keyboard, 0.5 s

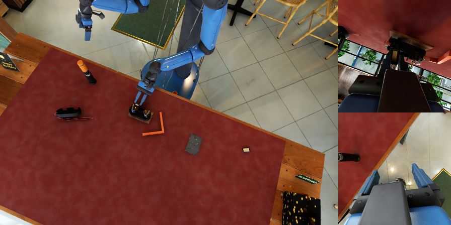R -442 976 813, -33 93 -17, -45 0 89, 92. L -105 1070 409, -43 58 -69, 90 21 -39, 24. Base. Camera 1154, 7 95 31, 100 -7 0

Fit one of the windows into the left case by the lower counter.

L> f5 s1 k1 q2 l2 x23
